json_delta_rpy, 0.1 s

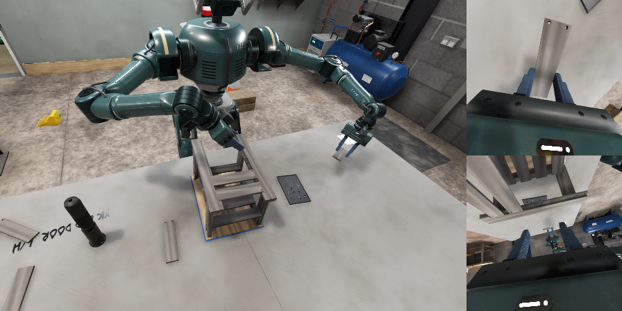R 457 -93 301, 0 68 -73, -100 4 4, 58. L 481 452 116, 1 -25 -97, -92 -39 10, 37. Base. Camera 918 -358 735, -63 36 -69, 41 91 10

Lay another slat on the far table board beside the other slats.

{"right": {"position": {"x": -13.5, "y": 2.4, "z": 11.4}, "rotation": {"roll": 8.8, "pitch": -0.6, "yaw": 0.3}}, "left": {"position": {"x": -4.5, "y": -21.1, "z": 10.3}, "rotation": {"roll": -3.7, "pitch": -0.6, "yaw": -1.0}, "grip": 0.29}}
